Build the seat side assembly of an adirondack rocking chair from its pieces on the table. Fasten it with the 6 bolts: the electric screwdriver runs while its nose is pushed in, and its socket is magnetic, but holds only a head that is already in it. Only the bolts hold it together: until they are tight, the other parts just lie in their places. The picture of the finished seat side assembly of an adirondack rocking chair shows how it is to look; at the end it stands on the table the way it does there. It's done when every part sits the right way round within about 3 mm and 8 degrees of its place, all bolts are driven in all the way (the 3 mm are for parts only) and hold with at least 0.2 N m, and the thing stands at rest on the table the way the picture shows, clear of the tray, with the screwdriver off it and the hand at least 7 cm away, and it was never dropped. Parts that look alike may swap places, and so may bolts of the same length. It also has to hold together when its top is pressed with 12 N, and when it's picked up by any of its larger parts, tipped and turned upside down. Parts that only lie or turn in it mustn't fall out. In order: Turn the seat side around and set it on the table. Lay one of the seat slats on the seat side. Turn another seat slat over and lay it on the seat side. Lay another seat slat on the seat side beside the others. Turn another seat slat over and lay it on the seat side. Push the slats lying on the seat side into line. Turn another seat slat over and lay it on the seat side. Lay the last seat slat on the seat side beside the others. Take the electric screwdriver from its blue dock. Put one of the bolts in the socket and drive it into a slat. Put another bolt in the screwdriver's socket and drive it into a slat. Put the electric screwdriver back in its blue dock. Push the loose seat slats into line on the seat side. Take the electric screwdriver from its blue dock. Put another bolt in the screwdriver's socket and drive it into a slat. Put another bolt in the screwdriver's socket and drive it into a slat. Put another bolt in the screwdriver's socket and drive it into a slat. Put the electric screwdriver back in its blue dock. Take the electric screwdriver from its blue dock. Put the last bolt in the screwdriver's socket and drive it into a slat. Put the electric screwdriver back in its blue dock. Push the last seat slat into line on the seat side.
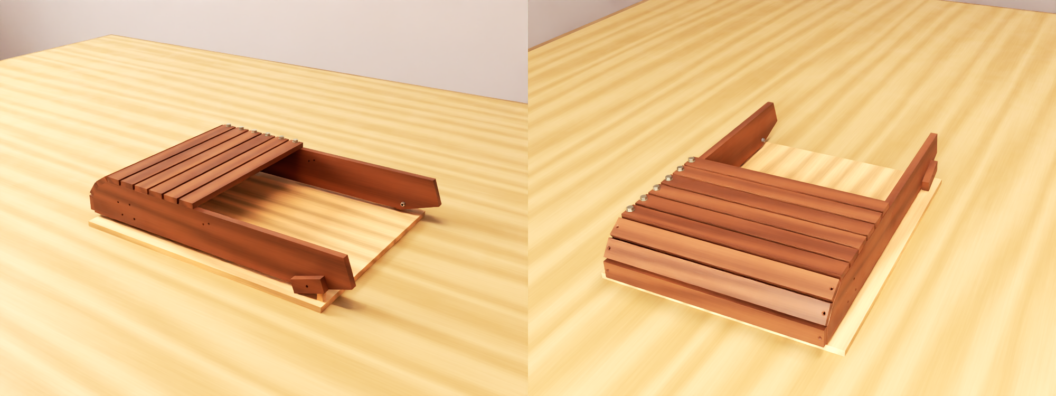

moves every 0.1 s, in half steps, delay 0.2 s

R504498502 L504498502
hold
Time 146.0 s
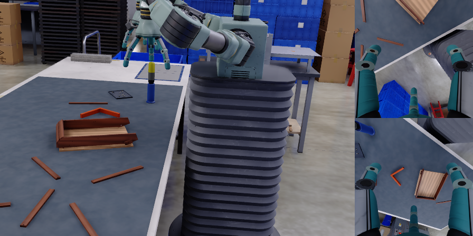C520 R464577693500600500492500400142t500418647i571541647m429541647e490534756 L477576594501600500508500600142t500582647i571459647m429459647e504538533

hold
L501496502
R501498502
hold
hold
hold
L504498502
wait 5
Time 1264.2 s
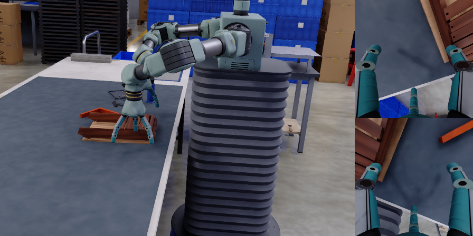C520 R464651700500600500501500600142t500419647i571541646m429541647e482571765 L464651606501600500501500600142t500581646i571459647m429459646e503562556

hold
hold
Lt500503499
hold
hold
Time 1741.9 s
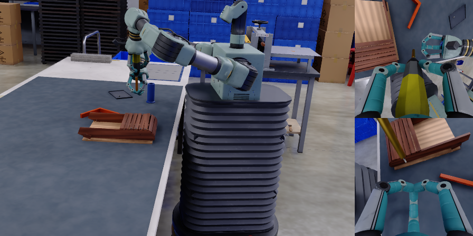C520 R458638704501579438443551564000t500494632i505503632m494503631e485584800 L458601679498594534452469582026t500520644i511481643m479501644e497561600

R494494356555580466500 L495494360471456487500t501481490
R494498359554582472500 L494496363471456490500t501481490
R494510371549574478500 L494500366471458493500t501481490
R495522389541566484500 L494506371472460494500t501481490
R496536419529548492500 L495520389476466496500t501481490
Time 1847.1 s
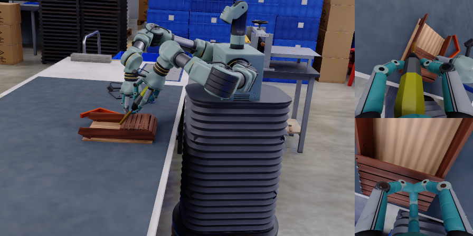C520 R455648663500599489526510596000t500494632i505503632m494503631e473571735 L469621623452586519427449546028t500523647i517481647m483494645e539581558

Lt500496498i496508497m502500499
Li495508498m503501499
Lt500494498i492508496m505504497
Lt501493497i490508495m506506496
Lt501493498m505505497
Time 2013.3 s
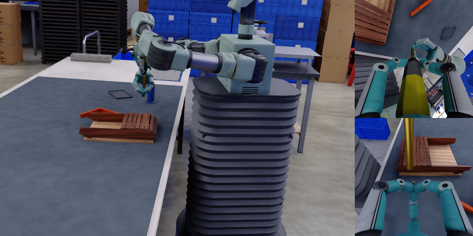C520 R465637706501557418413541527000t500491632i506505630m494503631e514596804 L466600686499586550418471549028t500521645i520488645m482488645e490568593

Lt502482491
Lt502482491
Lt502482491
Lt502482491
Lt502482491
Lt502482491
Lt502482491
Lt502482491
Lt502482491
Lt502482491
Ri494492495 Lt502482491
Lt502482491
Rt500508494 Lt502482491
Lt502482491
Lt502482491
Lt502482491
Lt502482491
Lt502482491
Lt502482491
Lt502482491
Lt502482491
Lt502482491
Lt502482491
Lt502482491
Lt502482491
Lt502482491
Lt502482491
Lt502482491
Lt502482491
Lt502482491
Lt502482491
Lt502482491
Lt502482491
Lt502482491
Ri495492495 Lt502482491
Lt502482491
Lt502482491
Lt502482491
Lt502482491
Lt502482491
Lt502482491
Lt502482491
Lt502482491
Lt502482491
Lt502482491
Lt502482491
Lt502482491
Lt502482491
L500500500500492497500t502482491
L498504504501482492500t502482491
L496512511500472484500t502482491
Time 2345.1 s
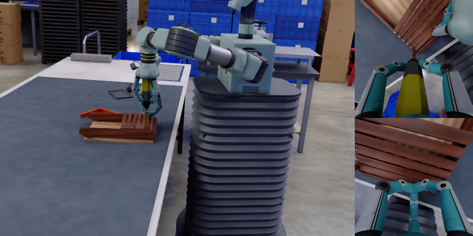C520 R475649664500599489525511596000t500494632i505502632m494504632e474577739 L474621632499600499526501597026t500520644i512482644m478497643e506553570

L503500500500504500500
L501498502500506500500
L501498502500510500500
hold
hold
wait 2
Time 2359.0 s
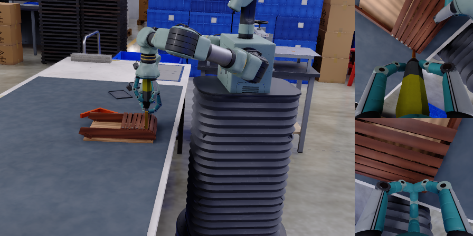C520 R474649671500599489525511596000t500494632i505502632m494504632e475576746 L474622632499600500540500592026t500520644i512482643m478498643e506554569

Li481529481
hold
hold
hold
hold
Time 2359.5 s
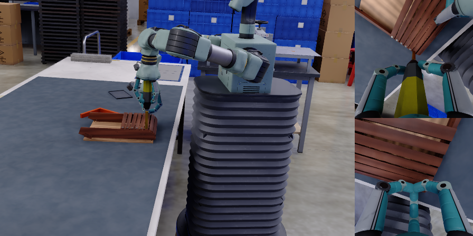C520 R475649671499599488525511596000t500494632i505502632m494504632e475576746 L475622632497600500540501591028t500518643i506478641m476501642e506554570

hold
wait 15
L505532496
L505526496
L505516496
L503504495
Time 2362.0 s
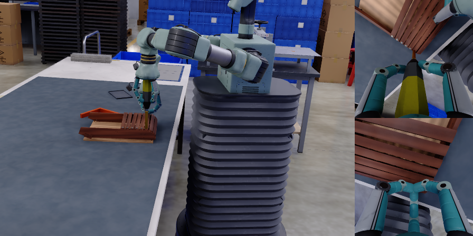C520 R474649671500599489525511596000t500494632i505502632m494504632e475576746 L474621632499600500541500591027t500519643i508480643m476501642e506553569

L462498485510500468500m534507481
L453502484513500462500i478526479
L449506485514500460500
L450508486514500460500
L453512487514500460500t500478488
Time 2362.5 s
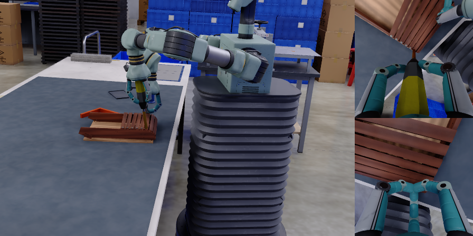C520 R474649671500599489525511596000t500494632i505502632m494504632e475576746 L468621629520598508539485591027t500519643i508480643m476501643e503556572

L457510486515500462500i478525480
L463506486514500466500m533507481
L474496490511500476500
L489482496506500488500m533507482
L508470504498500504500t500479488i478524480m532507482
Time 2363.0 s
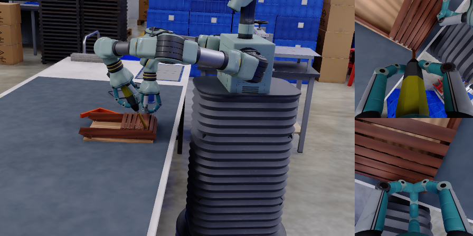C520 R474649670500599489525511596000t500494632i505502632m494504632e475576746 L460623626544588517533467588027t500519644i509480643m477501643e496561582

L528464509492500522500
L545460515486500537500
L556460519484500547500t500479489i478524481
L562460522482500551500
L563462524482500554500i478523481
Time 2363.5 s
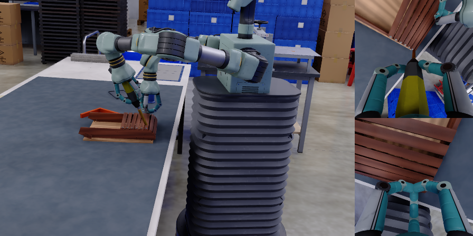C520 R474649670500599489525511596000t500494632i505502632m494504632e475576746 L464618627532594512537476590027t500519644i508480643m477501643e500556577

L559464522483500549500
L549468519487500541500m531507483
L535476515490500529500
L520484509t500480489i479523481
hold
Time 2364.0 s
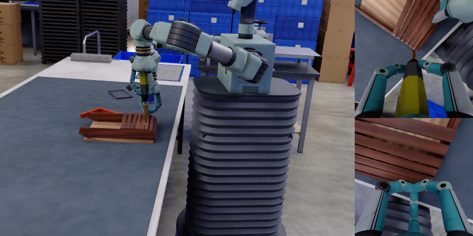C520 R474649671500599488525511596000t500494632i505502632m494504632e475576746 L473612631501600501541498591027t500519644i508480643m476501643e508548570

Lm530507483
Li479522482
hold
hold
hold
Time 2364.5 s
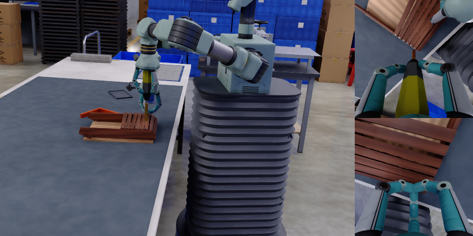C520 R474649670500599489525511596000t500494632i505502632m494504632e475576746 L474612631499600500541501591027t500519644i508480643m476501643e509547570

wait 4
Li478521482
Lm530508484
hold
Li479522482
Lt501481490i480522483m530507484
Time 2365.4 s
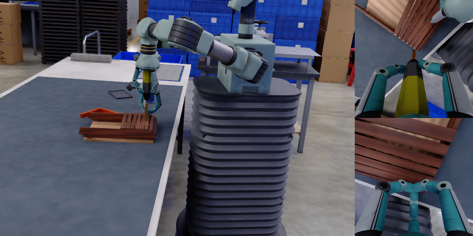C520 R474649670500599489525511596000t500494632i505502632m494504632e475576746 L474612631499600500541501591027t500519644i507479642m476501643e509547570

Lt501481490i481522483m530506484
Lt501481490m530506485
Lt501481490i481521484
Lt501481490m529506485
hold
Lt501482490i482521484
hold
hold
hold
Lt501482490
hold
hold
hold
hold
hold
hold
hold
hold
hold
Li482522484
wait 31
Lm530505485
hold
hold
hold
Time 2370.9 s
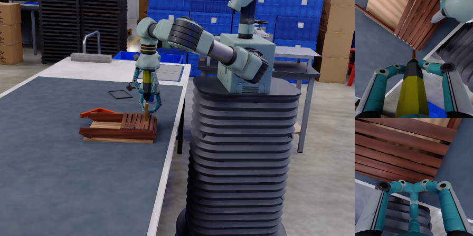C520 R474649670500599489525511596000t500494632i505502632m494504632e475576746 L474612631499600500541501591027t500519644i507479642m476502643e509547570

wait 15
R501496502
R504486505
R503472507 L503494503
R504446515 L502486506
R504422520 L502474512500498500500
R502402534 L499460524500492500500
R503394552503500500500 L494450541500484500500
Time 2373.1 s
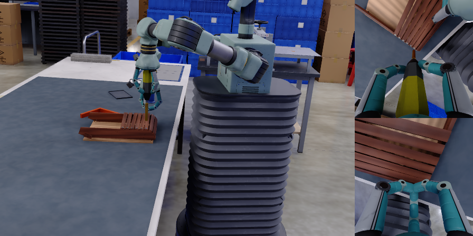C520 R474643672500599488525511596000t500494632i505502632m494504632e476572748 L474611632499600500541501591027t500519644i507479642m476502643e509546571

R506400577504502499500 L489446566500468500500
R511412599 L484446588500452500500
R515428617504504499500 L479456607500434500500
R515438627504504499500 L473466622498422501500
R516444634507504499500 L468474632498412501500
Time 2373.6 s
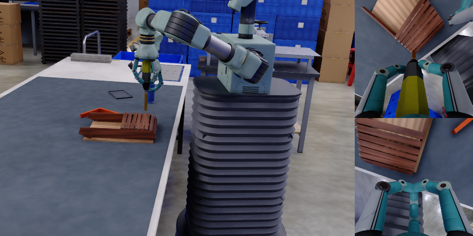C520 R475624687499600490526510596000t500494632i505502632m494504632e483559762 L471602644499600500519500598027t500519644i507479642m476502643e504541582

R513446636507504499500 L466478636500408500500
R513446636507504499500 L466480636501406502500
R513446634507504499500 L467482635501406502500
R515448632507504499500 L471482632500406503500
R516448634507504499500 L472482631500406503500
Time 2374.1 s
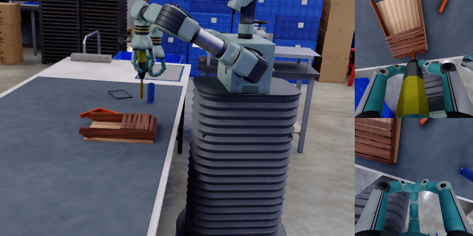C520 R477614714499600494529506596000t500494632i505502632m494504632e497554784 L464598670500600498459501591027t500519644i507479642m476502643e496539608

R516446637506506498500 L472482628500406503500t501482490
R516444637506506498500 L471484624501406504500t501482490
R512448626 L474484614501414504500t501482490
R509454613506504501500e576498549 L477484599500424503500t501482490m529505485
R506464587 L483486578501442502500
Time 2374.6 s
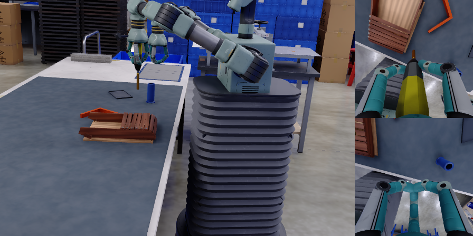C520 R479604741500600497532502595000t500494632i505502632m494504632e516553801 L458596696500600497413501549027t500519644i507479642m476502643e495541637

R505472563506502501500 L490488557501458502500
R505480535 L495492532501476502500
Lt501482490
L501494502501496502500t501482490
hold
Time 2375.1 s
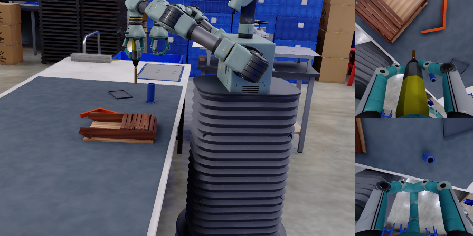C520 R480599754500600500533501594000t500494632i505502632m494504632e524553806 L455594708500600497402501522027t500519644i507479642m476502643e499544654

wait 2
L506496498
Lt501482490
Lt501482490
Lt501482490
Lt501482490 B501497493
Lt501482490 B502490478
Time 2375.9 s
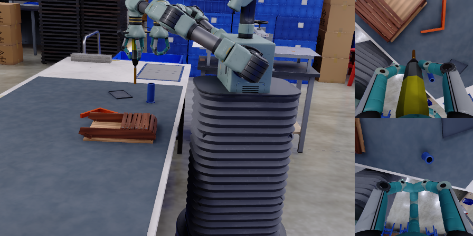C520 R480599754500600500533500594000t500494632i505502632m494504632e524553806 L454594708500600497402500522027t500519644i507479642m476502643e499544654

Lt501482490 B503481460
Lt501482490 B504474444
Lt501482490i482523484 B505469433
L505496503t501482490 B505467429
Lt501482490 B505468431
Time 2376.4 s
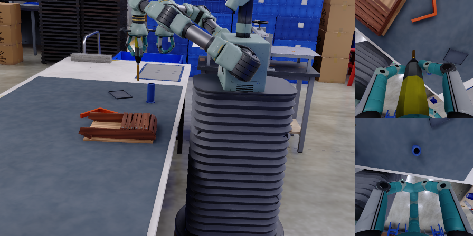C520 R489599777500600500546500589000t500494632i505502632m494504632e542553823 L458594735500600498406500535027t500519644i507479642m476502643e494544676

Lt501482490 B505473440
Lt501482490 B504479453
Lt501482490 B502487470
Lt501482490
Lt501482490
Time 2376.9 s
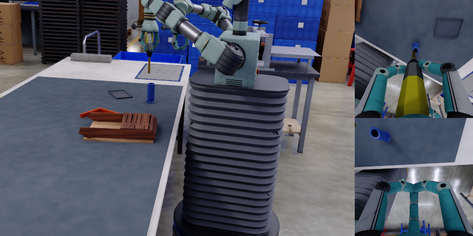C520 R507599805500600500562500579000t500494632i505502632m494504632e566553839 L468594769499600497415500552027t500519644i507479642m476502643e492544703

Lt501482490
Lt501482490
Lt501482490
Lt501482490
Lt501482490
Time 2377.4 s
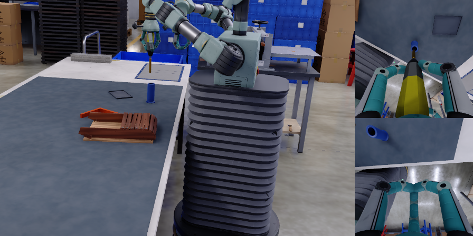C520 R507599804500600500562500578000t500494632i505502632m494504632e567553839 L468594769499600498415500552027t500519644i507479642m476502643e493544704

Lt501482490
Lt501482490
Lt501482490
Lt501482490
Lt501482490
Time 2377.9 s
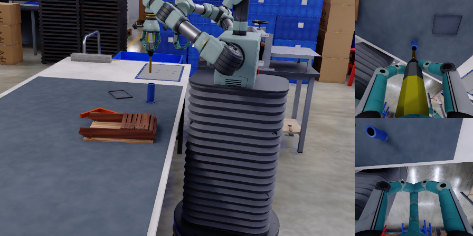C520 R507599805500600500562500578000t500494632i505502632m494504632e567553839 L468594769499600498415500552027t500519644i507479642m476502643e493544704

Lt501482490
Lt501482490
Lt501482490
Lt501482490
Lt501482490
L505498496t501482490
L506504498t501482490
L507510502t501482490
L508514504500502500500t501482490
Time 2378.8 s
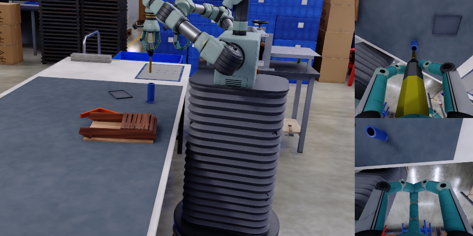C520 R507599805500600500562500578000t500494632i505502632m494504632e567553839 L469594769499600498415500552027t500519644i507479642m476502643e493544704

L507516505t501482490
L505516503t501482490
L504510502t501482490
L504504499t501482490
Lt501482490
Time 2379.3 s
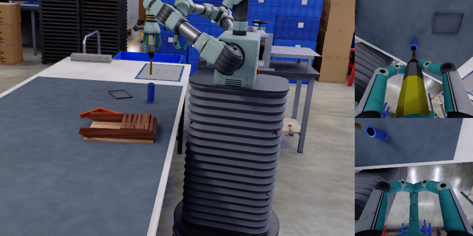C520 R507599805500600500562500578000t500494632i505502632m494504632e567553839 L469598771499600497415501553027t500519644i507479642m476502643e492546705

Lt501482490
Lt501482490
Lt501482490
Lt501482490
Lt501482490
Lt501482490
Lt501482490
Lt501482490
Lt501482490
Lt501482490
Lt501482490
Lt501482490
Lt501482490
Lt501482490
Lt501482490
Lt501482490
Lt501482490
Lt501482490
Lt501482490
Lt501482490
Lt501482490
Lt501482490
Lt501482490
Lt501482490
L503500495t501482490
L506506495t501482490
L505518493t501482490
L505534491503500500500t501482490
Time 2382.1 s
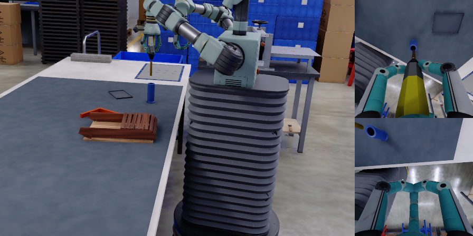C520 R507599805500600500562500578000t500494632i505502632m494504632e567553839 L469599771499600498415500553027t500519644i507479642m476502643e492547705

L505548491t501482490
L507558489t501482490i483524483
L504562492t501482490
L503566495t501482490
L503566497t501482490
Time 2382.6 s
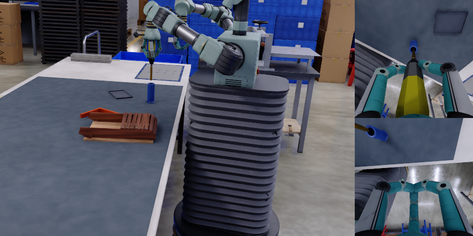C520 R507599805500600500562500578000t500494632i505502632m494504632e567553839 L470607770499600499415500553027t500519644i507479642m476502643e487551702

L503568500t501481490i482524483
L504566499t501481490
L503564497t501481490
L505560496t501482490
L505554496t501482490
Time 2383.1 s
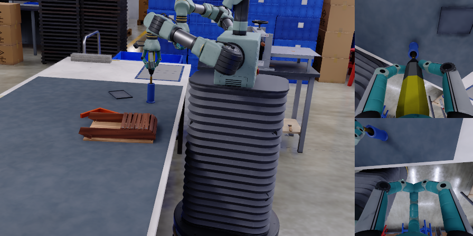C520 R507599805500600500562500578000t500494632i505502632m494504632e567553839 L470621771499600498415500553027t500519644i507479642m476502643e484559702

L503546495t501482491i482523484
L503534495t501482491
L503522495t501482491
L502512496t501482490m529504486
Lt501482490i483523484
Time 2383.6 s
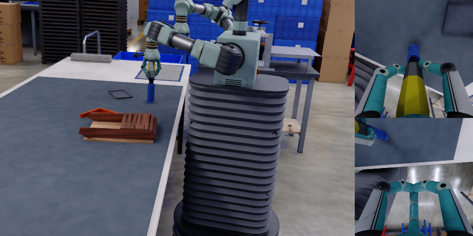C520 R507599805500600500562500578000t500494632i505502632m494504632e567553839 L470632770499600498415500553027t500519644i507479642m476502643e482565702

Lt501482490m528504486
L503496497t501482491
L503496497t501482491m528504487
Lt501482491
Lt501482491
Lt501482491i483522485
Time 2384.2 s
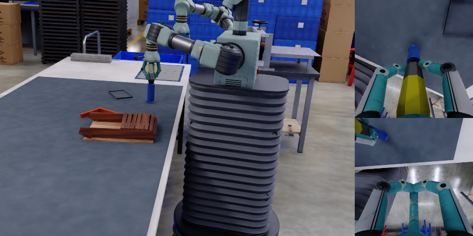C520 R507599805500600500562500578000t500494632i505502632m494504632e567553839 L470634770499600498415500553027t500520644i507480643m476502643e482566702

Lt501482491m527503487
Lt501482491
Lt501483491i484522486m526503488
L503498497t500491496i490510494m513503495
Lt500499500i499500500m501500500
Lt500501500i501499500m499499500
Lt500503500i503499500m498498500
Lt500504500i503499500m498498500
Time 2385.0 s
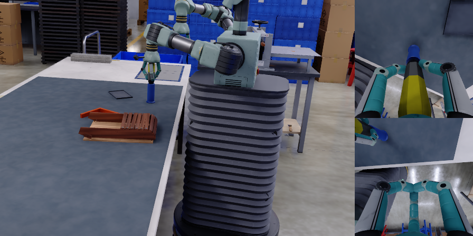C520 R508599805500600500562500578000t500494632i505502632m494504632e567553839 L470634770499600499415500553031t500521645i508478643m475501644e482566702

Lt500509500i511498501m494493501
Lt500519501i523497503m488483502
Li522498503m489483503
Lt500512501i517501502m493486502
Li509502501m497492501
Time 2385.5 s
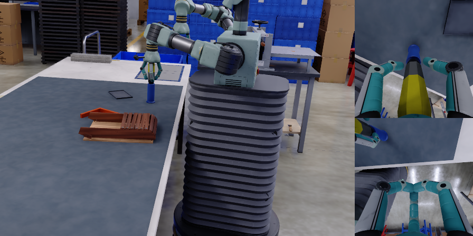C520 R508599805500600500562500578000t500494632i505502632m494504632e567553839 L470634770499600499415500553058t500538646i527476646m465488646e482566702

Lm500495500
Li503501500m500497500
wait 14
L500494497
L500484497
L500468497
